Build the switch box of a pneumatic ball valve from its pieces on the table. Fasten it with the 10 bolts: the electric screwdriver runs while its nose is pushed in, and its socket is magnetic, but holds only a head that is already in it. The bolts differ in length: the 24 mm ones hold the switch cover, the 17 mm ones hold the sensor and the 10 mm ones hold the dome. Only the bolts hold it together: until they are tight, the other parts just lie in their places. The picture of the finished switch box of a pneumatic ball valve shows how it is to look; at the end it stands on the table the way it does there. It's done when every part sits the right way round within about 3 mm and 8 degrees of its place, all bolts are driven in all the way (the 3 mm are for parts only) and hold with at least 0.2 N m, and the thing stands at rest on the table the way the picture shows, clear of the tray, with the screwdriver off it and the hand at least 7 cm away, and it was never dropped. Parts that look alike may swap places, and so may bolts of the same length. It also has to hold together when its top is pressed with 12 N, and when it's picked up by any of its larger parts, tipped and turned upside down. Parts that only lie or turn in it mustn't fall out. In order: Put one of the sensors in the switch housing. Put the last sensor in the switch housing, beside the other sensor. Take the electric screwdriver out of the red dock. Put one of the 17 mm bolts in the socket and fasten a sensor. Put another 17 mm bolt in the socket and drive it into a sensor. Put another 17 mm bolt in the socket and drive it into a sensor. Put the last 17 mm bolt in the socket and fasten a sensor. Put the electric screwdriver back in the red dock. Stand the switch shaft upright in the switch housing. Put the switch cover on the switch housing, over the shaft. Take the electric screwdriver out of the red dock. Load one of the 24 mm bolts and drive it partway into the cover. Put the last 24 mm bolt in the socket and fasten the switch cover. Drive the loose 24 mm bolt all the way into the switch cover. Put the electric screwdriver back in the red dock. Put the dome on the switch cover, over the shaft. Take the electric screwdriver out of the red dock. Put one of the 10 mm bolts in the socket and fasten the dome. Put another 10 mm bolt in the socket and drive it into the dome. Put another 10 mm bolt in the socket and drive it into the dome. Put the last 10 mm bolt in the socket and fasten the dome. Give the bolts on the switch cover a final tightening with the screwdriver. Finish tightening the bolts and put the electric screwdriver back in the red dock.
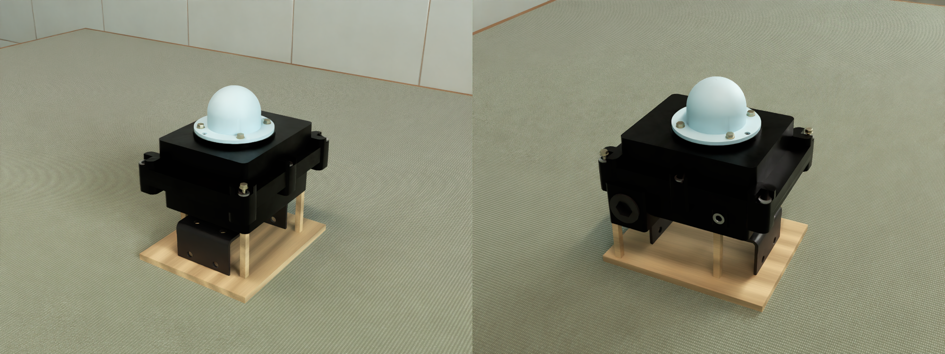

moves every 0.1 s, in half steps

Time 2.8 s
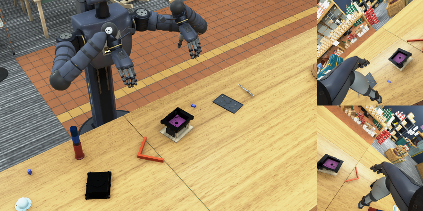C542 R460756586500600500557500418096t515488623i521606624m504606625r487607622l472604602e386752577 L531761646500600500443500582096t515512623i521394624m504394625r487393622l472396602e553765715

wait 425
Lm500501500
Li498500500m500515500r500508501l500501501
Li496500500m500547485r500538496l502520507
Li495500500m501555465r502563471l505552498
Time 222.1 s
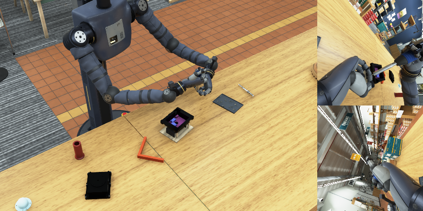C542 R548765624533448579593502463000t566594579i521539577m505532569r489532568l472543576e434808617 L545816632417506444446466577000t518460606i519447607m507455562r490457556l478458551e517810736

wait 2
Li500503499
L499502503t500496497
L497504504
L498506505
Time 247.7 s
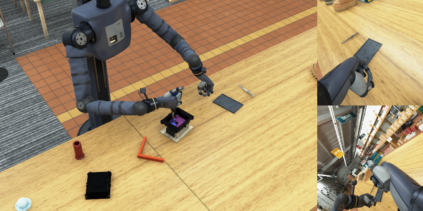C542 R522789605558492581580489441000t567594579i521538576m505532569r489531568l472543575e401815606 L560836645484591461408471472000t517460607i519449608m507457573r490460565l479461558e525803733

L540504530524476495500m500500497r500500497l501500497
R501514497 L540506530524476495500m500500497r500500497l501499498
L540506530524476495500m500500497r500500497l500499498
L543508530526476494500m500500497r500500497l500500498
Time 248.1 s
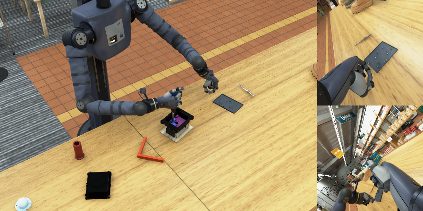C542 R522789605558492581580489441000t567594579i521538576m505532569r489531568l472543575e402815606 L569837652493597476415481452000t518460606i520449608m507457569r490460561l479460555e527800728

L545512530526476494500m500500497r500500497l500500498
L543520530524476495500m500500497r500499498l500499498
L541528531523476493500m500499498
R500514500 L537536527522478494500r500499499l500499499
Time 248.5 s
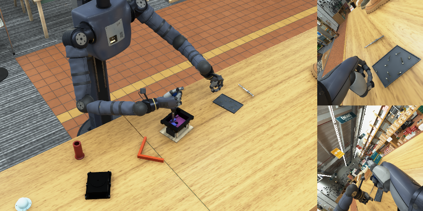C542 R522790605558492581580489441000t567594579i521538576m505532569r489531568l472543575e402815606 L579841660499600493425495435000t518460606i520449608m507457565r490460559l479459553e528797721

Rr500501495 L528540522518480496500m500499499r499499499
L517538512512488497500
L506532504r499499499
L502518499r500499499
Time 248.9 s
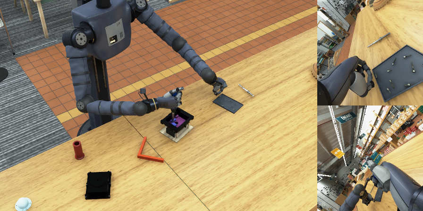C542 R522790605558492581580489441000t567594579i521538576m505532568r489531567l472543575e401815606 L583848664502600502431503428000t518460606i520449608m507456565r490459558l479459552e527797716

R500514500m500501494
hold
R501514497
R501516497i500500495
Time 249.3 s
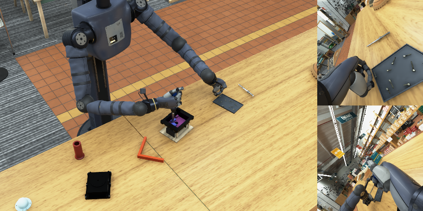C542 R522790605558493581580489442000t567594579i521538576m506532568r489531567l472543575e402815607 L583849664502600502431503428000t518460606i520449608m507456564r490458557l479459552e526797716

hold
Rl500499498
Rt497502501
R501516497
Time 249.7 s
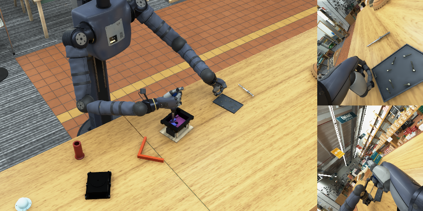C542 R522790605558493581581489442000t568594579i521538576m506531568r489530567l472542575e402815607 L583849664502600502431503428000t518460606i520449608m507456564r490458557l479459552e526797716

Ri500500495m500502494r499501495l500499497
hold
hold
hold
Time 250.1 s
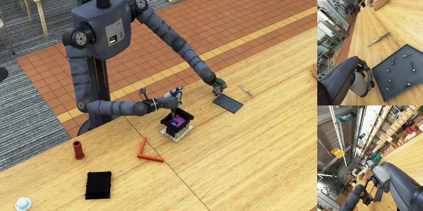C542 R522790605558493581580489442000t571592579i521538576m506531568r489530567l472542575e402815607 L583849664502600502431503428000t518460606i520449608m507456564r490458557l479459552e526797716

hold
hold
hold
hold
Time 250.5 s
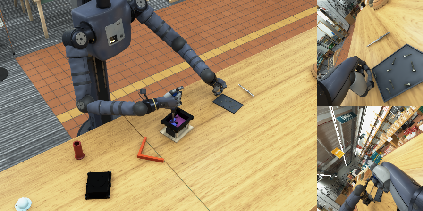C542 R522790605558493581580489442000t571592579i521538576m506531568r489530567l472542575e402815607 L583849664502600502431503428000t518460606i520449608m507456564r490458557l479459552e526797716

hold
hold
R499512494
R498502492
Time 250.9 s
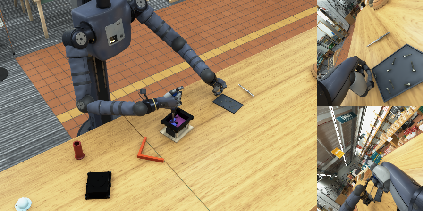C542 R522790605558493581581489442000t571592579i521538576m506531568r489530567l472542575e402815607 L583849664502600502431503428000t518460606i520449608m507456564r490458557l479459552e526797716

R497484495
R498470496
R499472498
R498478501
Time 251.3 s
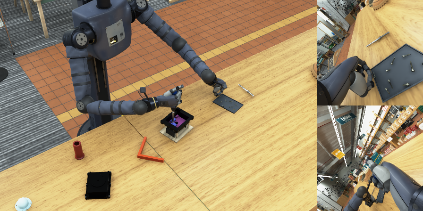C542 R522786604558490581580490441000t570592579i521538576m505531568r489530567l472541575e401814605 L583849664502600502431503428000t518460606i520449608m507456564r490458557l479459552e526797716

R499490503
hold
hold
hold
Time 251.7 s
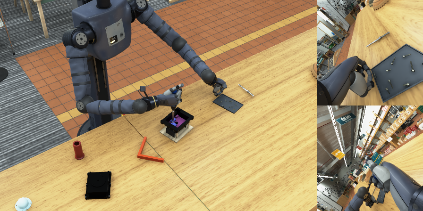C542 R522785604558490581580490441000t570592580i521538576m505531568r489530567l472541575e401814605 L583849664502600502431503428000t518460606i520449608m507456564r490458557l479459552e526797716

R498498501
hold
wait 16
Li500504498
L498502501500498500500t501494497i501506497m500500499r500499499
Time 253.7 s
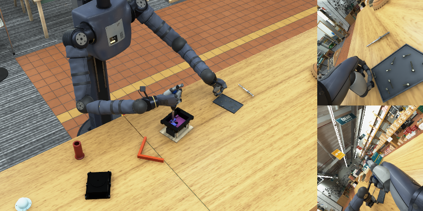C542 R522785604558490581580490441000t570592580i521538576m505531568r489530567l472541575e401814605 L583849664502600502431503428000t518460606i519449608m507456564r490458557l479459552e526797716

L498508501502496499500t501494496l500499499
L499508498m500499499
L502502495
L506500495
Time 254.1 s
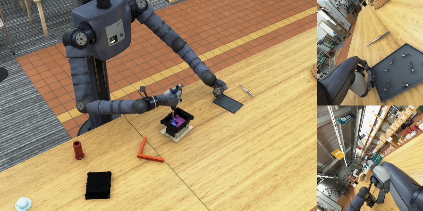C542 R522785604558490581580490441000t570592579i521538576m505531568r489530567l472541575e401814605 L583850663502600503432504426000t518460606i521450608m507455563r490457556l478458551e526797714

L508500494m500500499r500500499
L507502492
L506502493
L506502493
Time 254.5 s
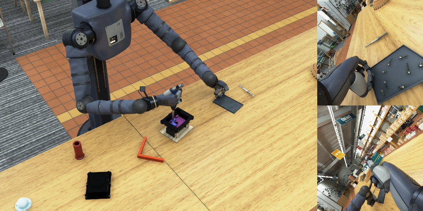C542 R522785604558490581580490441000t570592580i521538576m505531568r489530567l472541575e401814605 L585851662502600503432504427000t518460606i521450607m507455562r490457556l478458551e526795711

L509504491
L509504491
L507504492i500505497
L507504492
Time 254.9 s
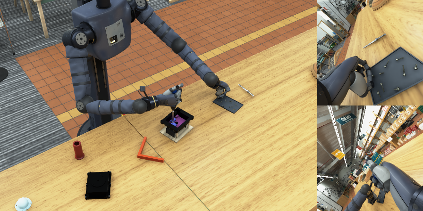C542 R522785604558490581580490441000t570592580i521538576m505531568r489530567l472541575e401814605 L587851660502600503432504427000t517460606i521450607m507455562r490457556l478458551e526794708

L507504492
L506498493
L505492496
L504484500
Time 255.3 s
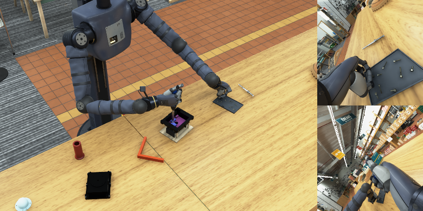C542 R522785604558490581580490441000t570592579i521538576m505531568r489530567l472541575e401814605 L588850658502600503432504427000t517460606i521450607m507455562r490457556l478458551e526792706

L501478502
L499482503
hold
hold
hold
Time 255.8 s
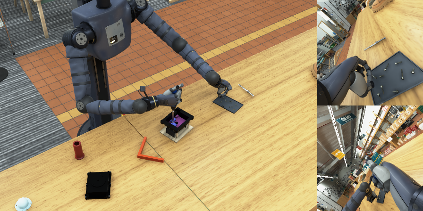C542 R522785604558490581580490441000t570592580i521538576m505531568r489530567l472541575e401814605 L588847659502600503432504427000t517460606i521450607m507455562r490457556l478458551e527792707

hold
hold
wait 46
L500496500t501495497m500500501r500500501e507496506
L500490500499502498500t500500499i499499499m500501505r500502502l501502502
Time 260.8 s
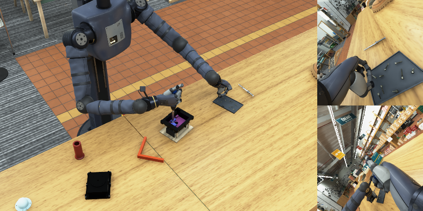C542 R522785604558490581580490441000t570592580i521538576m505531568r489530567l472541575e401814605 L588847659502600503432504427000t517460606i521450607m507455563r490457556l478458551e527791707

L501486502497506495500t500506501i498492500m500501509r500502506l501502506
L502492504495514489500t500508501i498488501m499499508l501502507
L500500504495520485500m499500506
L500502504494522483500t500504500i499495501m500501504r500500502l500501504
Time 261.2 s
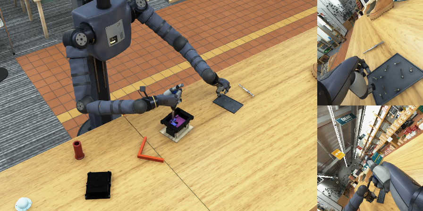C542 R522785604558490581580490441000t570592580i521538576m505531568r489530567l472541575e401814604 L589846659511599499425508435005t517467607i519438608m506456572r490459562l479461558e528794714

L499502503494522483500r500500502l500500502
L498502501493520486500r500500502l500500501
L496508502495516489500r500500502
L497518504r500500502
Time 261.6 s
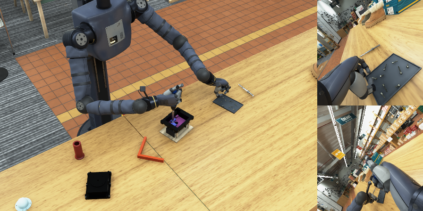C542 R522785604558490581580490441000t570592580i521538576m505531568r489530567l472541575e401814604 L589847659520598493418513445006t517468606i518438608m507457574r490460565l479461560e528798723

L499520503499502498500
L499512503
hold
hold
L500500500
